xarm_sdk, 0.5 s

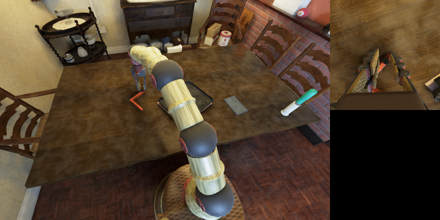R 775 186 808, 0 0 -100, -27 -96 0, 28. Base. Camera 50 178 1521, 56 -13 -82, -22 -97 0
arm.set_servo_cartesian([774.6, 185.5, 808.2, 179.9, 0.2, -15.7])
arm.set_gripper_position(178)
base.move(0.0, 0.0, 0.0)

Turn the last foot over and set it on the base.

arm.set_servo_cartesian([774.5, 185.1, 802.3, 179.6, 0.1, -15.6])
